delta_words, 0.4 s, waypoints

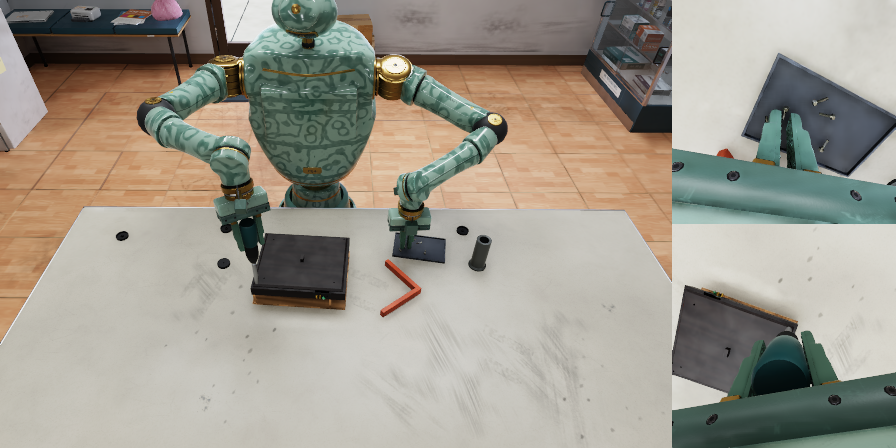R -197 776 782, 11 97 -23, -89 0 -46, 37. L 199 973 971, 0 100 0, 100 0 5, 8. Base. Camera 991, 0 68 74, 100 0 0

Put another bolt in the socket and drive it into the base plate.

R down 7 tipaway 0 close 37 L down 4 tipaway 0 open 1 B500500500
